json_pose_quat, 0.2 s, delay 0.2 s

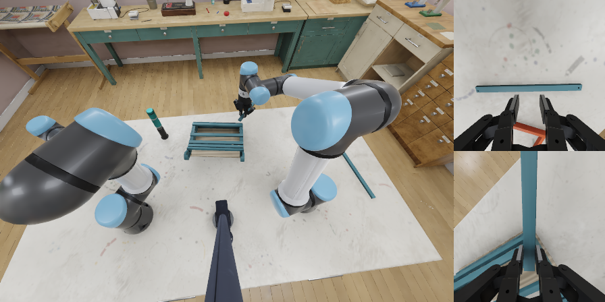R 551 -177 145, 1 0 -100, -65 -76 -1, 18. L 338 609 125, 0 0 -100, -44 90 0, 34. Camera -94 -7 847, 49 -6 -87, -11 -99 0
{"right": {"position": [0.551, -0.177, 0.145], "rotation": [0.002, -0.938, 0.346, -0.004], "gripper": 0.018}, "left": {"position": [0.338, 0.609, 0.125], "rotation": [0.002, -0.223, 0.975, 0.002], "gripper": 0.034}}

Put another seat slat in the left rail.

{"right": {"position": [0.540, -0.082, 0.151], "rotation": [0.007, -0.865, 0.502, -0.001], "gripper": 0.000}, "left": {"rotation": [0.003, -0.223, 0.975, 0.001], "gripper": 0.035}}
